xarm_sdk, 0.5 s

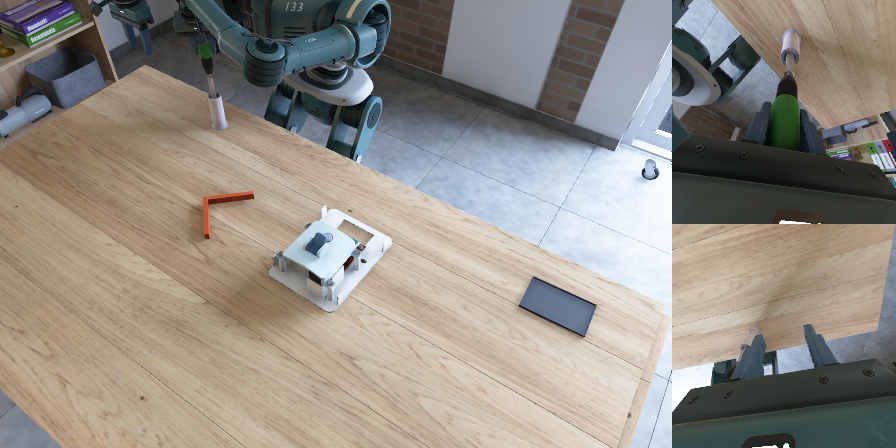R 329 -310 266, 0 1 -100, 0 -100 -1, 53. L 226 -176 255, -26 -22 -94, 64 -77 0, 34. Base. Camera 1100 879 1027, -54 -38 -75, -58 82 0
right.set_servo_cartesian([329.1, -309.8, 265.7, -179.6, 0.2, -0.2])
right.set_gripper_position(406)
left.set_servo_cartesian([225.9, -175.6, 254.7, 179.9, 20.3, 40.0])
left.set_gripper_position(265)
base.move(0.0, 0.0, 0.0)

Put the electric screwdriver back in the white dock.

right.set_servo_cartesian([329.0, -309.8, 265.7, -179.6, 0.2, -0.2])
left.set_servo_cartesian([224.6, -174.8, 203.2, 179.9, 20.3, 40.0])
left.set_gripper_position(1)
